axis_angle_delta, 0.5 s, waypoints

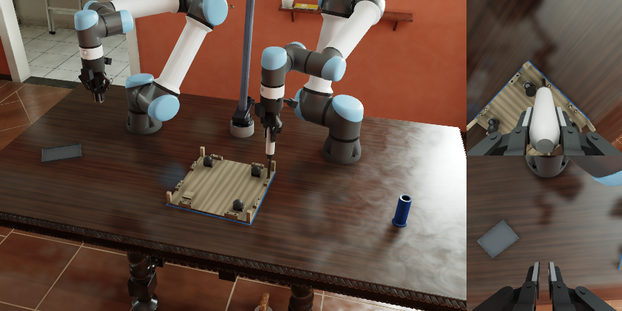R 330 -454 275, 0 0 -100, 9 100 0, 11. L 331 174 213, 0 0 -100, 77 64 0, 30. Camera 1724 401 1075, -80 -20 -56, -25 97 1

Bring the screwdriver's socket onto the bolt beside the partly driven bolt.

left position: 0.0 0.0 -0.1; rotation: -0.96 0.27 0.02 0.5; gripper: 1.9
